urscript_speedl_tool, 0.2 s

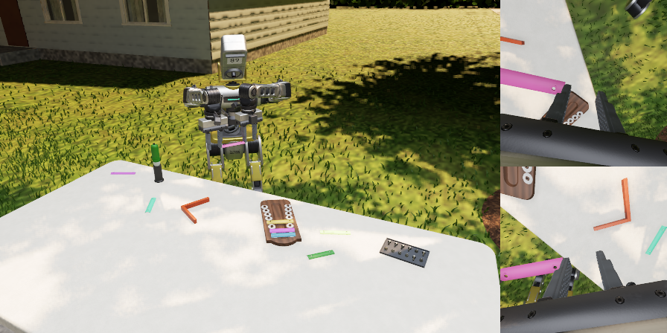R -158 574 1411, -1 100 -1, -86 -1 -52, 39. L -13 576 1498, 2 100 1, 85 -2 53, 39. Base. Camera 835, -1 43 90, 100 2 0

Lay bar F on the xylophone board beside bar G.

speedl(in_tool([0.040, -0.080, 0.003, -0.04, -0.01, -0.22]), a=5) # right
rq_move(162) # right
speedl(in_tool([-0.019, 0.054, 0.000, 0.00, -0.01, -0.11]), a=5) # left
rq_move(162) # left
set_base([0.064, 0.004, 0.56])
